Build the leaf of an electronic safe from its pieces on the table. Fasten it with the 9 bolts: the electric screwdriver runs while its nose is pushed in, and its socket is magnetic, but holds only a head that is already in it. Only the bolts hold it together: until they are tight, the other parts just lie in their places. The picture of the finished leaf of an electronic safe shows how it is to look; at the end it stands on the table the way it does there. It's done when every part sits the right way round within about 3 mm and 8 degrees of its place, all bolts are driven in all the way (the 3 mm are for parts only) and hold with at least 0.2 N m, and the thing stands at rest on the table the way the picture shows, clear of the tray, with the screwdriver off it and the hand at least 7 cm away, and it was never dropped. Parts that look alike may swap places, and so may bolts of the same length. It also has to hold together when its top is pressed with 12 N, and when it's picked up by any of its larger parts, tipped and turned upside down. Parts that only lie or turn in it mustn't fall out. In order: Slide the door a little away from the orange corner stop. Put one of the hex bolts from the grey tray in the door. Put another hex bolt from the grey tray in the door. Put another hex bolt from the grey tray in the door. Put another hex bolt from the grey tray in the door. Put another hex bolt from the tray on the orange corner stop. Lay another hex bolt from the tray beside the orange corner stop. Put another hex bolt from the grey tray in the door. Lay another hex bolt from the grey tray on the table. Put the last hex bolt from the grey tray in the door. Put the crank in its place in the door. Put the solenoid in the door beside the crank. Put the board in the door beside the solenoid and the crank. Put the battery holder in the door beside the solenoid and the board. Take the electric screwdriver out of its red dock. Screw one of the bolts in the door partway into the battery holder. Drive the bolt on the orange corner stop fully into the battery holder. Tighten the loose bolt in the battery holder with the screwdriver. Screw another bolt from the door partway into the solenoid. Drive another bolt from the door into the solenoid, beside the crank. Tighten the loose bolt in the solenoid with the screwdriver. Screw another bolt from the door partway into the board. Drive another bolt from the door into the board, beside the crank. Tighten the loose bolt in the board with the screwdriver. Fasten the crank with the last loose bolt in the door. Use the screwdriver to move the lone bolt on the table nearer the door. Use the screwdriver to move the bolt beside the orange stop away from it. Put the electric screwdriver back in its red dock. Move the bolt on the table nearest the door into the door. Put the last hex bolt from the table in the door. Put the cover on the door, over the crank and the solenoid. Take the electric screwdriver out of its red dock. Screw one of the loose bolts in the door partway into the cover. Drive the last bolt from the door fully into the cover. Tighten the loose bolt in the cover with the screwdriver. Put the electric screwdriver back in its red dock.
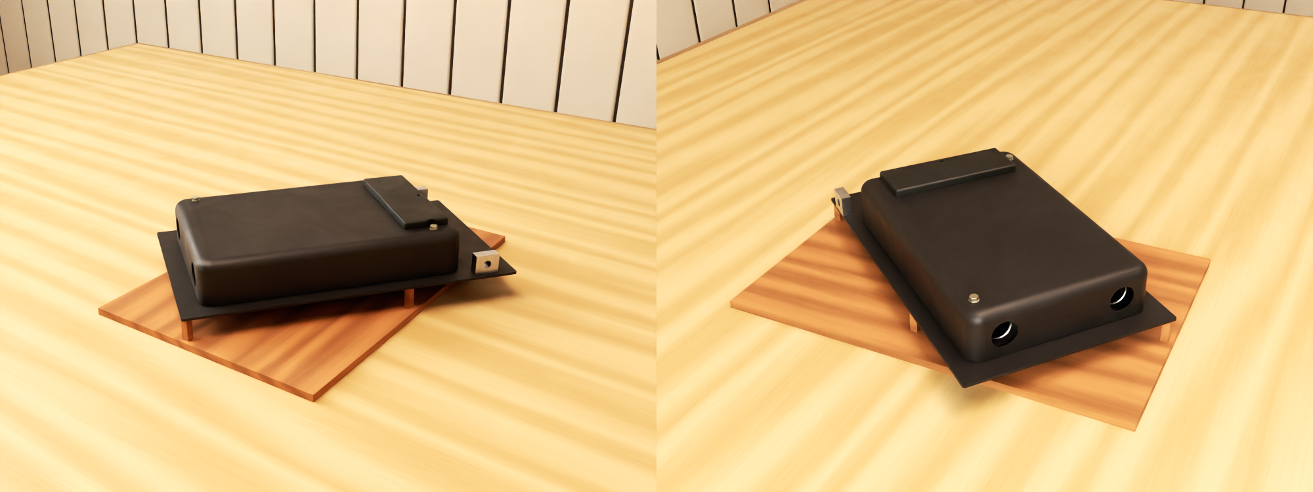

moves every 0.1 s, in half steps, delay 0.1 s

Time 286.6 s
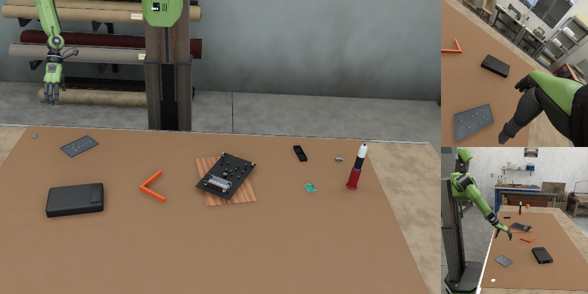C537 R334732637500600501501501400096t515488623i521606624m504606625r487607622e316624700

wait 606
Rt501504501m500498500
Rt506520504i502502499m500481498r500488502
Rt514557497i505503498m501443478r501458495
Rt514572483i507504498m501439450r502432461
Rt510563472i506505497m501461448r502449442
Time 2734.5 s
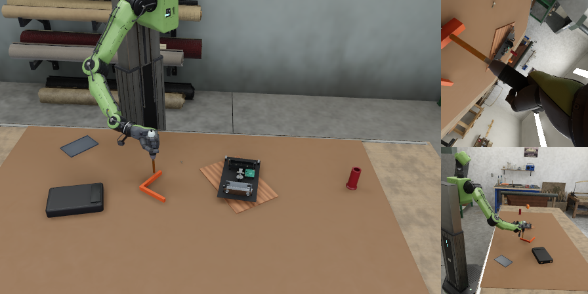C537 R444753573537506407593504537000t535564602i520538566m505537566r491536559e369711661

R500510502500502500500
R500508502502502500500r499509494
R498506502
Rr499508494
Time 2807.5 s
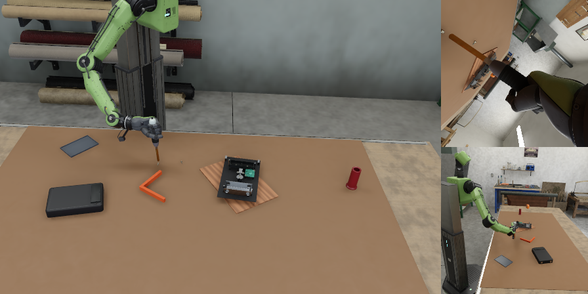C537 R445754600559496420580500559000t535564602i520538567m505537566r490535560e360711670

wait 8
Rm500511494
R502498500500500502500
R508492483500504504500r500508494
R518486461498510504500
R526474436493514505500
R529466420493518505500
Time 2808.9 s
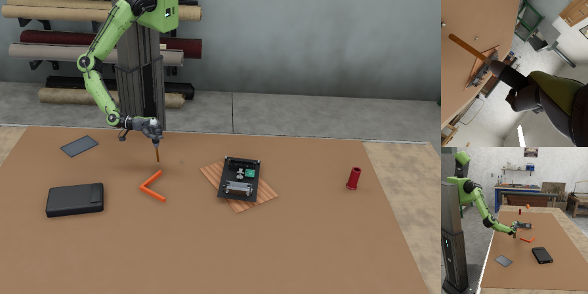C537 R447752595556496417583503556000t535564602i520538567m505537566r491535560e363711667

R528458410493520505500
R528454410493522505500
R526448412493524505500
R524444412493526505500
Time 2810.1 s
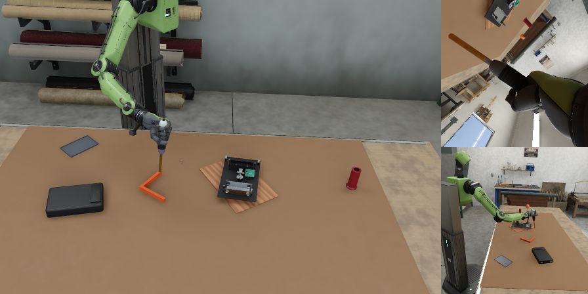C537 R455718544512488401599514510000t535564602i520538566m505537566r491535560e384706648

R484412436502528498500
R483410440504528496500r499508494
R479408444505528494500
R475412448507528495500m499511494
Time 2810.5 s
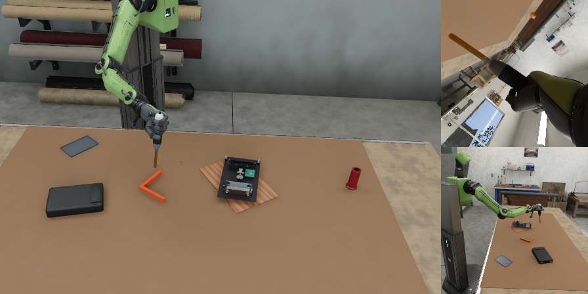C537 R450699529489490401599512488000t535564602i520538566m506537566r491535560e392699640

R466412451509530495500i500506491
R462412454509530493500
R459408462511528491500
R458406472511528489500
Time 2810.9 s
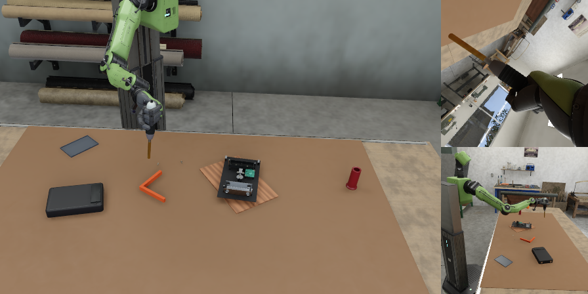C537 R444684520471495405595509470000t535564602i520538566m505537566r490535560e398693635

R457414482511524489500
R459430488511520491500
R472456494509514495500
hold
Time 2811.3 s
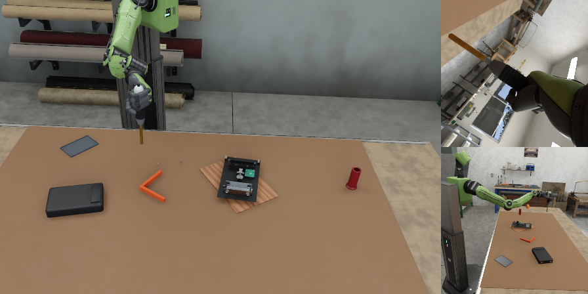C537 R433666515453505412588505453000t535564602i520538566m505537566r490535560e403682630

hold
R502498502500500498500
Ri501506491
hold
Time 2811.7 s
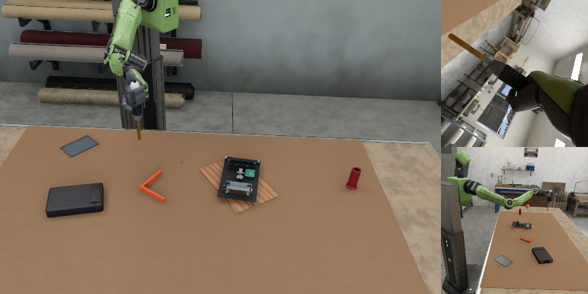C537 R433665515452506412588505452000t535564602i520538566m505537566r490535560e403682629

hold
R506500503 B500500504
R522500504500496498500 B500500514
R552498507502492498500 B500500528
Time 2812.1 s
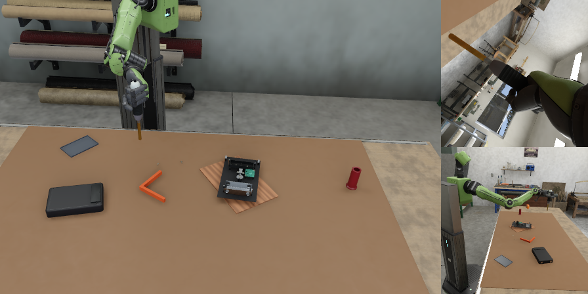C537 R437665515454506411589505454000t535564603i520538566m505537566r490535560e405682629

R583496511502488500500 B500500542
R601496517502486500500 B500500553
R597498524502486500500 B500500563
R582498527502488498500 B500500570
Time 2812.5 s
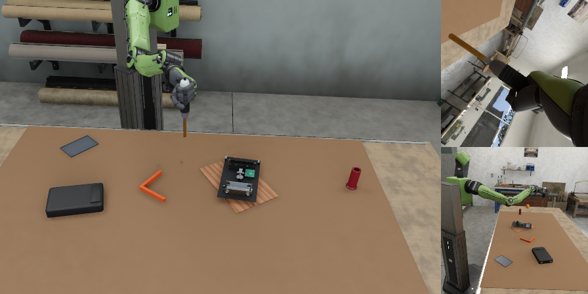C537 R480665522472507404596505472000t535564602i520538566m505537566r490535560e426683630

R565496527500490498500 B500500576
R551496524501492498500 B500500579
R539498521500494500500i500506491 B500500580
R523498517 B500500579
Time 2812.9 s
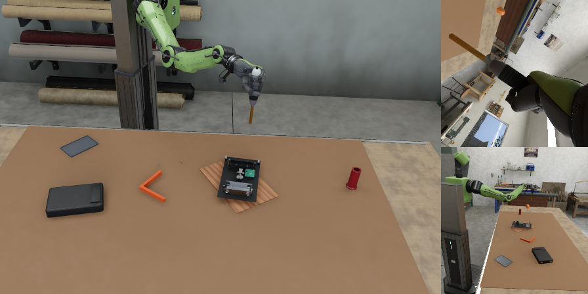C537 R540665548500507400600505501000t535564602i520538566m505537566r490535560e460682638

R505498507m500511495 B500500575
R487498495501502498500 B500500568
R472498481501504498500 B500500560
R459498468501508498500r499507493 B500500549
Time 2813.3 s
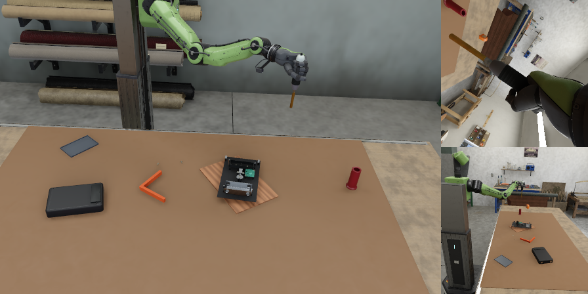C537 R580665578521507402598505521000t535564602i520538566m506537566r490536560e484682650

R449500457502510501500 B500500538
R440500447502512501500 B500500524
R434498439500512500500 B500500511
R431498433500514500500
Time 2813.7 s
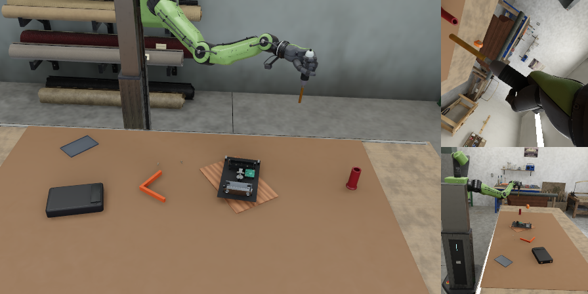C537 R585665582522506403597505523000t535564602i520538566m506537566r490535559e488683651

R440500444500512500500
R461500466501508499500
R481498488m500511494
R493498499
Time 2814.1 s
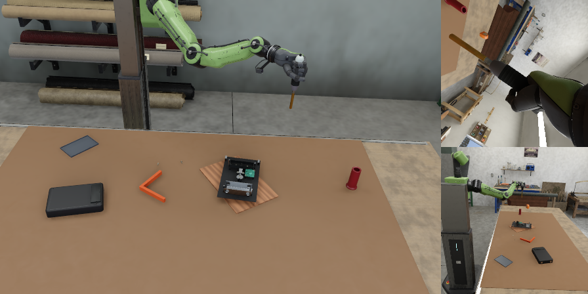C537 R576665573516506402599504517000t535564602i520538566m506537566r490535559e482682646

hold
R499498501501500501500
hold
Rr500508494
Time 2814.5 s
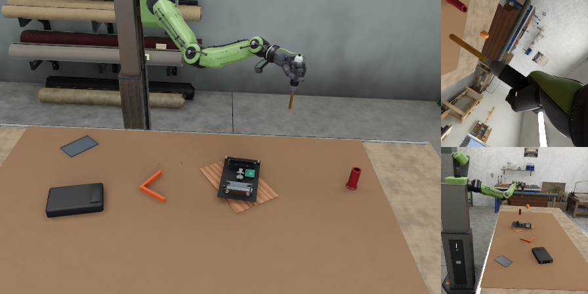C537 R575665573516506401599505516000t535564602i520538566m506537566r490535559e481682646

hold
R500498503
R499498501 B504500500
B512500500
Rr499508494 B524500499
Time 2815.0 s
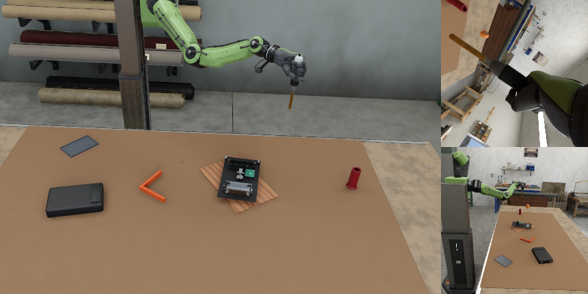C537 R575665573516506401599504516000t535564602i520538566m506537566r491535559e482682646

R506502503501500501500 B535500499
B546500499
R506502500 B554500498
Ri501507492 B561500498
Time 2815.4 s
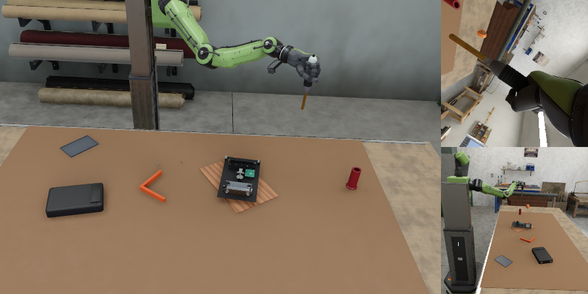C537 R593665573515506401599505515000t535564602i520538566m506537566r490535559e500682646

R500498500 B566500497
R499498501 B570500497
B570500497
B569500498
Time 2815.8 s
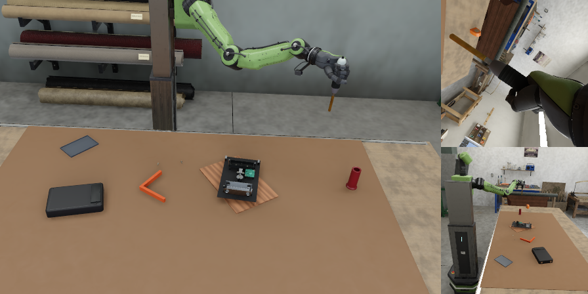C537 R616665572514506401599505514000t535564602i520538567m506537566r490535560e520682645

B566500498
B562500498
Rm499511495 B555500498
B546500498
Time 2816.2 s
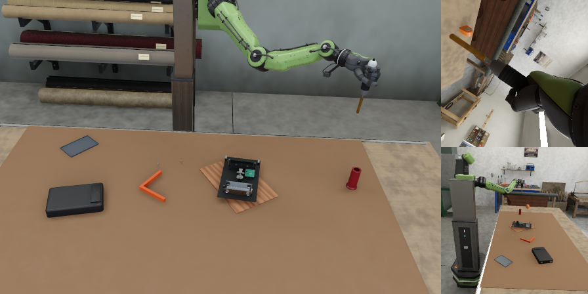C537 R645665571513506401599505514000t535564602i520538567m505537566r490535560e552682645

B535500498
R496496504 B524500499
B513500500
R498494509
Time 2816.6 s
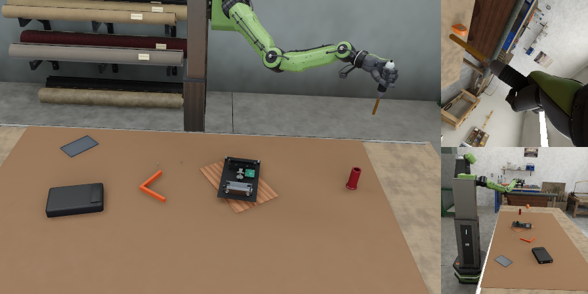C537 R656665571513506401599505513000t535564602i520539567m505537566r490536560e562682645

Ri500506491
hold
hold
hold
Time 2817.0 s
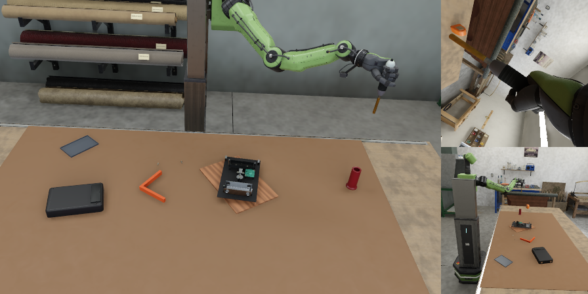C537 R656665571513506401599505514000t535564602i520538566m505537566r490536560e564682646

R503500503
Rm500510494
hold
hold
